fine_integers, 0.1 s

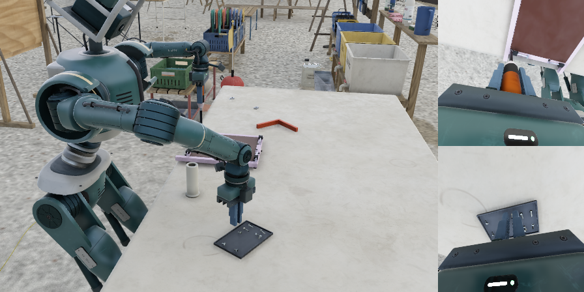R 471 -154 42, 0 1 -100, 54 84 1, 9. L 230 496 177, 0 0 -100, 1 -100 0, 30. Base. Camera 602 -1196 738, -16 90 -41, 98 17 1
47051,-15386,4209,8814,30135,103,872,22953,49620,17664,-31409,-130,68,3025,0,0,0

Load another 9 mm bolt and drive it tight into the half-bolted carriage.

47021,-15387,4211,8814,30132,106,936,23162,49601,17167,-31409,-144,25,0,1,-6,0
